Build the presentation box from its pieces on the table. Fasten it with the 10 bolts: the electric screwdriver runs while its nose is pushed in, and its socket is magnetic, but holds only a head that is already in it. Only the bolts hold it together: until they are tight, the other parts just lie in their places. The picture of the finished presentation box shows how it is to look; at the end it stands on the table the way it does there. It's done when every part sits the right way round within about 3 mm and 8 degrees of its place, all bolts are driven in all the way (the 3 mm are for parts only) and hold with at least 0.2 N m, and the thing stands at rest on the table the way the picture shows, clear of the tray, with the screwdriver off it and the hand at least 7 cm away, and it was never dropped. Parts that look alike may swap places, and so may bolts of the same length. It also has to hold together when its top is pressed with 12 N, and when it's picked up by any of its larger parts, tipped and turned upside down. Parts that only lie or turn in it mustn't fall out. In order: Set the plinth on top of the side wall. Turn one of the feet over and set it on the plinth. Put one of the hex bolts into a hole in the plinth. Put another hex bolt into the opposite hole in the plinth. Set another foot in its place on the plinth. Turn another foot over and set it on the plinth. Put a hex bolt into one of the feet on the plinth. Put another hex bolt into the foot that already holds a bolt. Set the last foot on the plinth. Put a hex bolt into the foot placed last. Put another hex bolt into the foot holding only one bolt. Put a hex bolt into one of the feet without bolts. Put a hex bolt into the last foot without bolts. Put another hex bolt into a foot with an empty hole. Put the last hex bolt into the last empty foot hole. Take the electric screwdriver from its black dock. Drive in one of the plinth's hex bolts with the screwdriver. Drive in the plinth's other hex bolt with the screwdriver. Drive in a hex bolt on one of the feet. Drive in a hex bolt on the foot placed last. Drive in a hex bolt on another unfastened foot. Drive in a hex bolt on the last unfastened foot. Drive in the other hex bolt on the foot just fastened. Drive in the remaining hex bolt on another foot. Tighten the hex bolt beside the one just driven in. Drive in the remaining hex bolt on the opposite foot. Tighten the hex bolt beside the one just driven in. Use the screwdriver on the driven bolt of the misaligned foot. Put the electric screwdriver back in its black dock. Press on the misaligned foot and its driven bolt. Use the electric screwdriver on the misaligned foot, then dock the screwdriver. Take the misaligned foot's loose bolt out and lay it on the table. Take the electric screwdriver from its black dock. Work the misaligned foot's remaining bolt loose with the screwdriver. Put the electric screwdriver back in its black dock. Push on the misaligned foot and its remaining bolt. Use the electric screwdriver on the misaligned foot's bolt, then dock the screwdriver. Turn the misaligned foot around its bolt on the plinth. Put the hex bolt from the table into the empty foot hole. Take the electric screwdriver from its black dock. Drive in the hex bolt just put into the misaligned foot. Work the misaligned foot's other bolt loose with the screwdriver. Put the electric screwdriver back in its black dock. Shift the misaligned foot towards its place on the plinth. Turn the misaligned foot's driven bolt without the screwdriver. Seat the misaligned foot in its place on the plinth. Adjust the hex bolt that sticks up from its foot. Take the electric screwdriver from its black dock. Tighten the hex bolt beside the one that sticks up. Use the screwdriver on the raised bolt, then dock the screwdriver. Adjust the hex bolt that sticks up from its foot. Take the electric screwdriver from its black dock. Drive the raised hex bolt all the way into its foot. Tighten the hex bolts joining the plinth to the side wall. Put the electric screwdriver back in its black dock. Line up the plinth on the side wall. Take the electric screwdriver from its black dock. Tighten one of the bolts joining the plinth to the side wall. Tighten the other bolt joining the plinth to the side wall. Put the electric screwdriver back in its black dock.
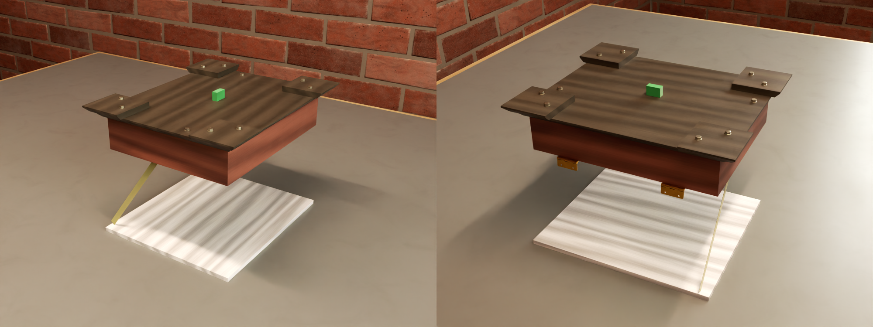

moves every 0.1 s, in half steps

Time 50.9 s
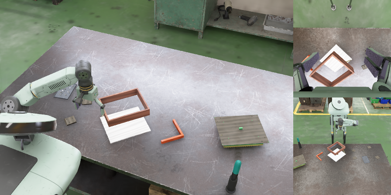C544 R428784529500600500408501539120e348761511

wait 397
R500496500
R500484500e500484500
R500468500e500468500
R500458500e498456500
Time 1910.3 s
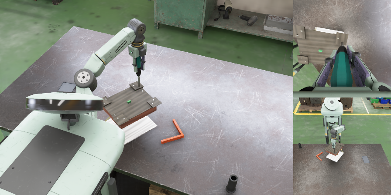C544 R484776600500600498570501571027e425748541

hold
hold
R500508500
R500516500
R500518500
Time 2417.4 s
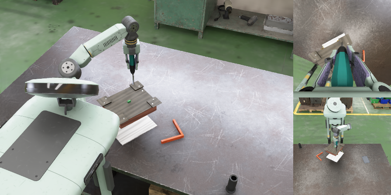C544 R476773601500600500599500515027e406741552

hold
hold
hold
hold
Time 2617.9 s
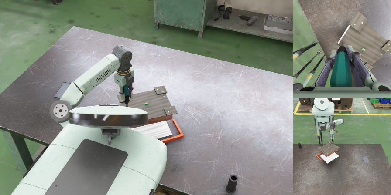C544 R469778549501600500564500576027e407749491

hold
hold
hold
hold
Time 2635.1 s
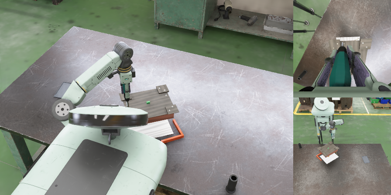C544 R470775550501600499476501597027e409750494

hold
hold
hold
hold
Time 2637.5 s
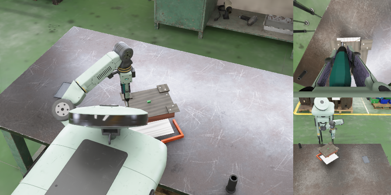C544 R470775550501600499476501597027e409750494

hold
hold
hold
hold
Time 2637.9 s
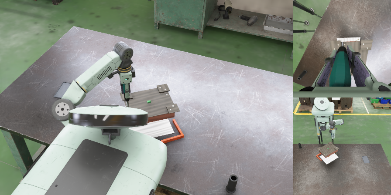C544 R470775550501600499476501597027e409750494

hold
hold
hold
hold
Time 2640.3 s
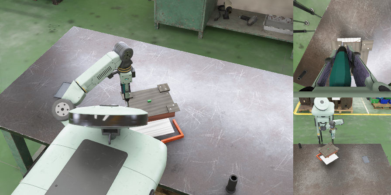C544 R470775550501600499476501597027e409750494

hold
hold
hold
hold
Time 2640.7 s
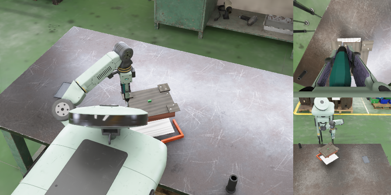C544 R470775550501600499476501597027e409750494

hold
hold
hold
hold
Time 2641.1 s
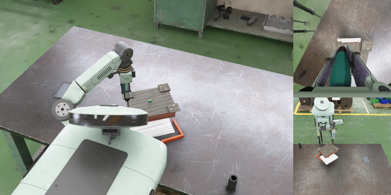C544 R470775550501600499476501597027e409750494

hold
hold
hold
hold
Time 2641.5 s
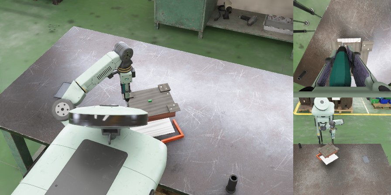C544 R470775550501600499476501597027e409750494

hold
hold
R500496500
R500492500
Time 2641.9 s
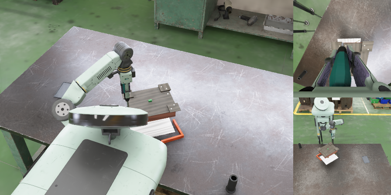C544 R470775550501600499476501597027e409750494

R505490505
R511490514
R519494525
R526496532
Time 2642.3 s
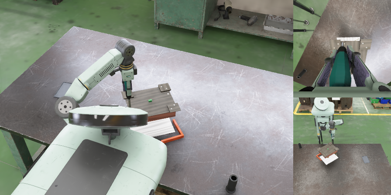C544 R473773554501600499476501597027e412749497

R528498534
R528498534
R523498530
R516500524
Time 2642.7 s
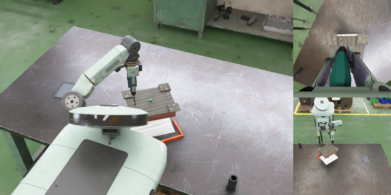C544 R478773559500600499476501597027e418747502

R508500513502500500500
hold
R500498500
hold
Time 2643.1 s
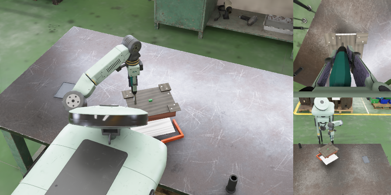C544 R479773561501600500476501597027e419747503

hold
hold
hold
hold
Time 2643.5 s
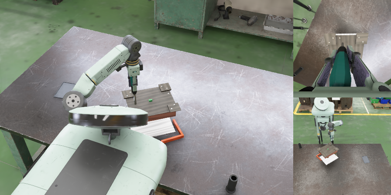C544 R479773561501600499476501597027e419747503

hold
hold
hold
hold
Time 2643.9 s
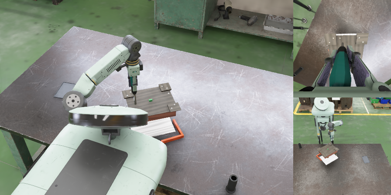C544 R479773561501600499476501597027e419747503

hold
hold
hold
hold
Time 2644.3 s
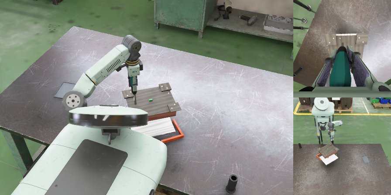C544 R479773561501600499476501597027e419747503

hold
hold
hold
hold
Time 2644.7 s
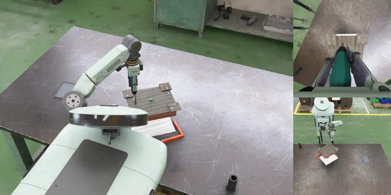C544 R479773561501600499476501597027e419747503

hold
hold
hold
hold
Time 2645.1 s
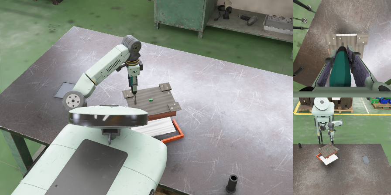C544 R479773561501600499476501597027e419747503

hold
hold
hold
hold
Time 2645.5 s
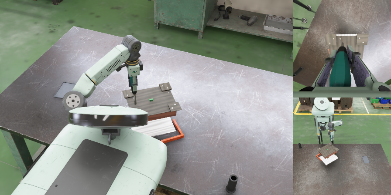C544 R479773561501600499476501597027e419747503

hold
hold
hold
hold
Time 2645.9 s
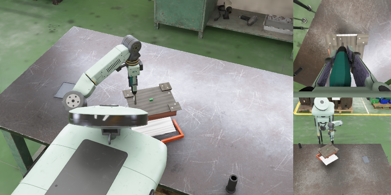C544 R479773561501600499476501597027e419747503

hold
hold
hold
hold
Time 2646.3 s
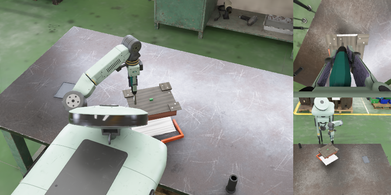C544 R479773561501600499476501597027e419747503

hold
hold
hold
hold
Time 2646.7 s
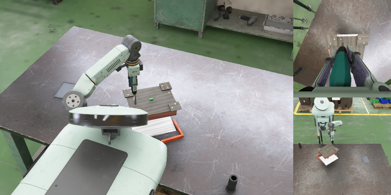C544 R479773561501600499476501597027e419747503

hold
hold
hold
hold
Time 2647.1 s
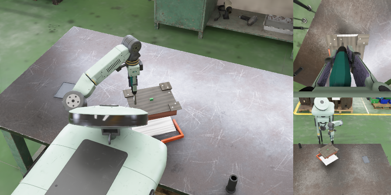C544 R479773561501600499476501597027e419747503

hold
hold
hold
hold
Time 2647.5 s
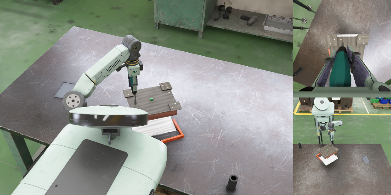C544 R479773561501600499476501597027e419747503

hold
hold
hold
hold
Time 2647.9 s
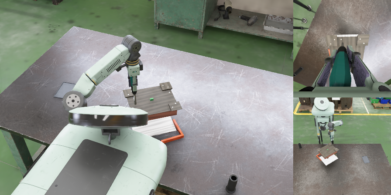C544 R479773561501600499476501597027e419747503

hold
hold
hold
hold
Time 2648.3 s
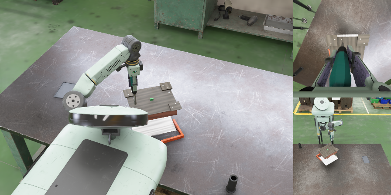C544 R479773561501600499476501597027e419747503

hold
hold
hold
hold
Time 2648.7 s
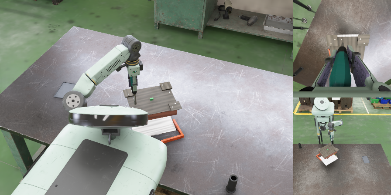C544 R479773561501600499476501597027e419747503

hold
hold
hold
hold
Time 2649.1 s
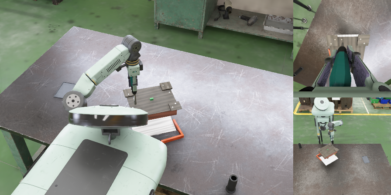C544 R479773561501600499476501597027e419747503

hold
hold
hold
hold
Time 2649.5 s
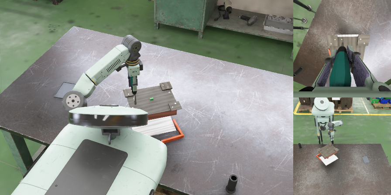C544 R479773561501600499476501597027e419747503

hold
hold
hold
hold
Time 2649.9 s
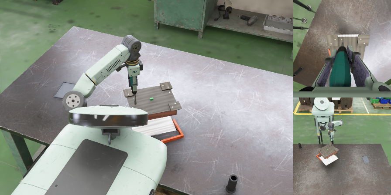C544 R479773561501600499476501597027e419747503

hold
hold
hold
hold
